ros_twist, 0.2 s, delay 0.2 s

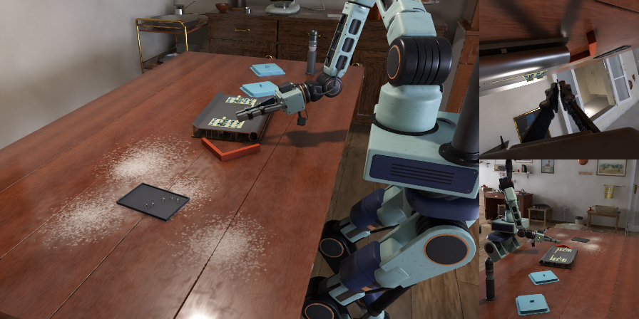R 472 -114 83, 82 50 -28, -51 86 2, 6. Base. Camera 108 933 554, 30 -82 -49, -94 -34 0

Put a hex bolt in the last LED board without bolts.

twist: {linear: {x: 0.027, y: -0.039, z: -0.030}, angular: {x: 0.00, y: 0.00, z: 0.00}}
gripper: {position: 0.000}
cmd_vel: {linear: {x: 0.000, y: 0.000}, angular: {z: 0.00}}
